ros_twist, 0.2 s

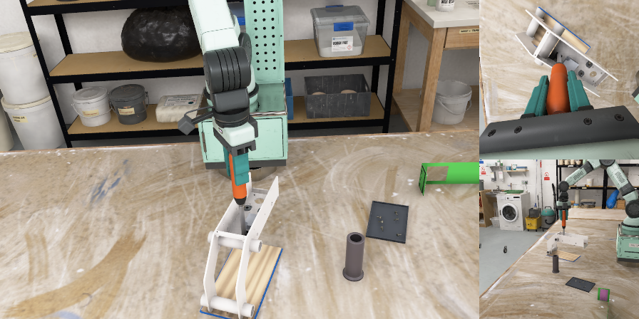R 481 12 1057, -1 1 -100, -89 -46 0, 29. Camera 1247 88 1579, -84 -8 -54, -4 100 -8

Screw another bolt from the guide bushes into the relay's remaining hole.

twist: {linear: {x: 0.000, y: 0.000, z: 0.000}, angular: {x: 0.00, y: 0.00, z: 0.00}}
gripper: {position: 0.000}
